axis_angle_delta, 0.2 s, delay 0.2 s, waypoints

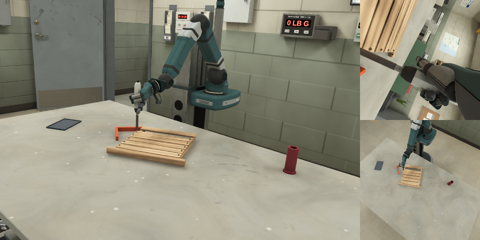R 7 -663 166, -61 -72 -33, 74 -67 10, 0, tips 65 96 79, 22 32 68, 4 34 59. Base. Camera 977 -1580 501, -57 77 -29, 79 60 6

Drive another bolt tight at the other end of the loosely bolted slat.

position: 0.0 0.3 -0.2; rotation: 0.75 -0.61 -0.27 0.3; thumb: -0.1 0.0 0.1; index: 0.0 0.2 -0.4; middle: 0.0 0.5 -0.4
base: 0.0 0.0 0.0
